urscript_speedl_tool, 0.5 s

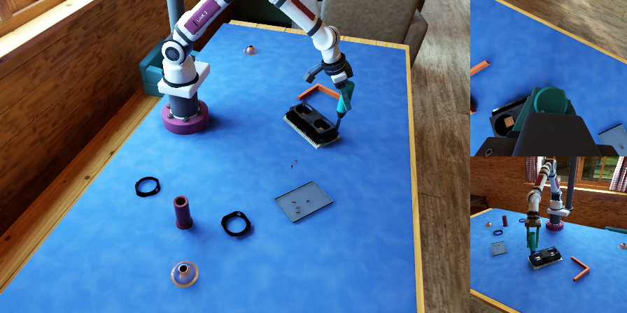R 356 655 902, 43 90 3, 7 0 -100, 34. Camera 814, 0 71 71, 100 0 0

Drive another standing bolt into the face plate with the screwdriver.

speedl(in_tool([0.000, 0.000, 0.000, 0.00, 0.00, 0.00]), a=5)
rq_move(255)
